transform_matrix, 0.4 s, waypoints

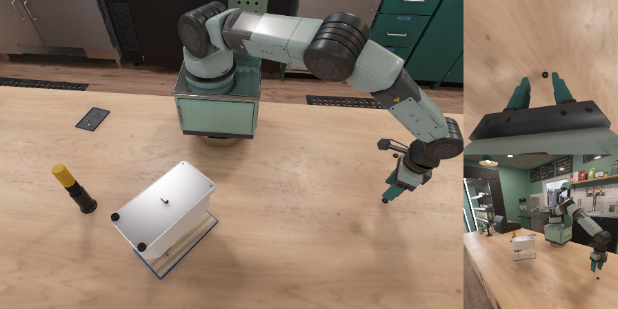R 266 524 75, -2 -5 -100, -92 40 0, 45. Camera 726 97 756, -62 -5 -78, -8 100 1
matrix: -0.400 -0.916 -0.023 0.266 -0.915 0.401 -0.050 0.524 0.055 0.001 -0.998 0.075; gripper: 0.045

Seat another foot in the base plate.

matrix: -0.415 -0.910 -0.002 0.261 -0.910 0.415 0.001 0.540 0.000 0.003 -1.000 0.037; gripper: 0.046
